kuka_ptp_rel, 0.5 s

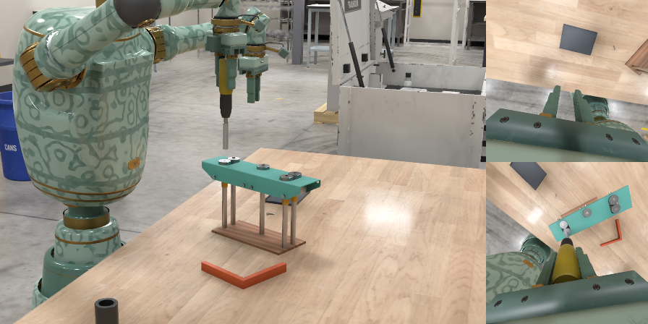R joints 128 18 -95 98 153 -109 59, 425 -32 373, 0 1 -100, 82 -58 0, 34. L joints 106 71 -85 127 142 -122 97, 381 306 279, 0 1 -100, -4 -100 -1, 26. Torso joints 302. Base. Camera 1033 -1607 635, -32 91 -26, 94 34 1

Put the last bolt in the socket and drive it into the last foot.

R: PTP_REL {A1 -0.22, A2 0.01, A3 -0.04, A4 0.08, A5 -0.24, A6 0.14, A7 -0.03}
R: GRIP(24.0)
L: PTP_REL {A1 -16.94, A2 -11.66, A3 7.08, A4 -4.37, A5 -13.55, A6 3.68, A7 -34.51}
SET_torso({t1 1.3})
